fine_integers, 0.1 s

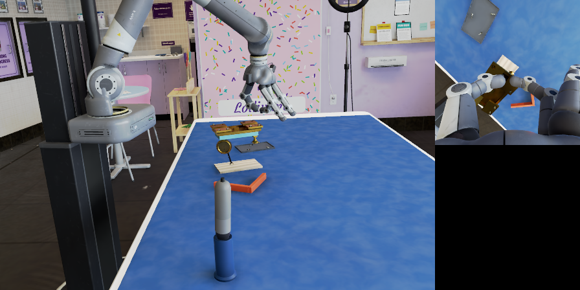R 541 207 200, -4 14 -99, 88 -46 -10, 8, tips 0 -16 158, 30 122 159, 0 14 160, -30 123 158. Base. Camera 779 -1210 504, -26 92 -28, 96 26 -6
54070,20731,19975,-25705,-15516,-496,760,0,-1643,15755,3034,12250,15900,0,1447,15975,-3034,12334,15828,0,0,0

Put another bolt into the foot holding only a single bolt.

53885,24063,20396,-28187,-11475,-764,820,0,-1697,15767,3034,12571,15584,0,1392,15970,-3034,12473,15732,1,6,-1
